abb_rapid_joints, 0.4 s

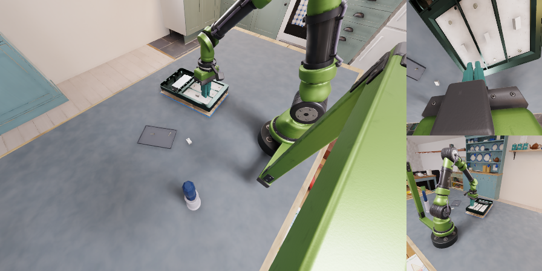R joints -12 19 -6 115 -7 54 -7, 366 53 85, -1 5 -100, -11 -99 -5, 6. Camera 27 448 533, 36 -41 -84, -75 -67 0
MoveAbsJ [-11.9,19.5,-6.3,114.9,-7.5,54.0,-6.5], vmax, fine, tool0;
g_MoveTo 6.2;

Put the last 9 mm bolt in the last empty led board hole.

MoveAbsJ [-11.8,20.0,-6.2,115.3,-6.9,52.8,-6.6], vmax, fine, tool0;
g_MoveTo 0.0;
